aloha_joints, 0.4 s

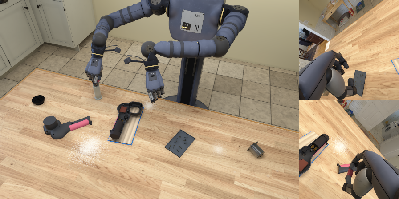R joints 46 60 -40 99 56 -69 16, 588 -358 215, 1 -8 -100, 98 19 -1, 8, tips 17 30 106, 18 63 108, 6 45 63, -10 43 56, -22 42 51. L joints 89 -3 -88 61 50 -98 84, 644 -21 274, -5 13 -99, -90 -44 -1, 16, tips 17 -25 106, 17 -69 107, 6 -44 74, -10 -40 66, -22 -39 60. Torso joints 721. Base. Camera 1352 252 1016, -66 -27 -70, -38 92 0
[1.561, -0.045, -1.532, 1.067, 0.880, -1.710, 1.467, 0.17, 0.017, -0.025, 0.106, 0.017, -0.069, 0.107, 0.006, -0.044, 0.074, -0.010, -0.040, 0.066, -0.022, -0.039, 0.060, 0.806, 1.040, -0.699, 1.730, 0.981, -1.199, 0.286, 0.09, 0.017, 0.030, 0.106, 0.018, 0.063, 0.108, 0.006, 0.045, 0.063, -0.010, 0.043, 0.056, -0.022, 0.042, 0.051, 0.721, 0.000, 0.000, 0.000]

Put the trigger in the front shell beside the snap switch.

[1.561, -0.044, -1.531, 1.067, 0.881, -1.710, 1.467, 0.17, 0.017, -0.025, 0.106, 0.017, -0.068, 0.107, 0.006, -0.044, 0.075, -0.010, -0.040, 0.066, -0.021, -0.039, 0.060, 0.809, 0.846, -0.769, 1.755, 0.802, -1.250, 0.467, 0.00, 0.016, 0.033, 0.105, 0.019, 0.057, 0.105, 0.006, 0.045, 0.063, -0.010, 0.042, 0.056, -0.021, 0.042, 0.051, 0.721, 0.000, 0.000, 0.000]
